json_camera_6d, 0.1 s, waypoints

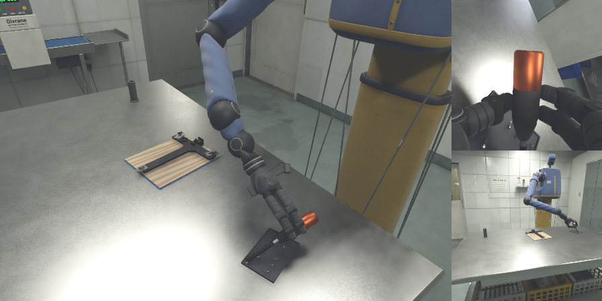R 176 203 787, 51 84 -21, -8 -20 -98, 28, tips 0 -27 176, 15 24 178, -15 24 178. Base. Camera 669, 0 -84 -54
{"arm": {"position": [0.176, 0.203, 0.787], "rotation": [0.859, -0.510, 0.036, -0.079, -0.201, -0.976], "gripper": 0.028, "thumb": [0.000, -0.027, 0.176], "index": [0.015, 0.024, 0.178], "middle": [-0.015, 0.024, 0.178]}, "base": [0.000, 0.000, 0.000]}

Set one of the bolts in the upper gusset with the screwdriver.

{"arm": {"position": [0.176, 0.202, 0.787], "rotation": [0.859, -0.510, 0.036, -0.079, -0.202, -0.976], "gripper": 0.014, "thumb": [0.000, -0.006, 0.168], "index": [0.015, 0.009, 0.172], "middle": [-0.015, 0.007, 0.172]}, "base": [0.000, 0.001, 0.000]}
